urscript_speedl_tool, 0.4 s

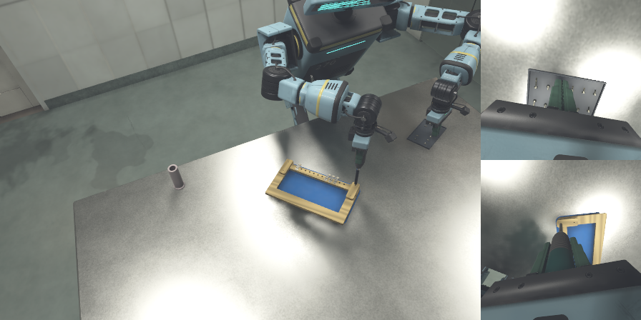R 286 999 851, 1 100 -1, -40 0 -91, 36. L 658 1180 1098, 8 99 -8, -73 0 -69, 2. Base. Camera 1197, -9 75 66, 99 12 0

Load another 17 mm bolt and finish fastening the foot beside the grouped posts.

speedl(in_tool([-0.002, -0.001, 0.026, 0.00, 0.00, 0.00]), a=5) # right
rq_move(255) # right
speedl(in_tool([-0.015, 0.042, -0.082, -0.13, -0.15, -0.14]), a=5) # left
rq_move(254) # left
set_base([0.000, 0.000, 0.000])
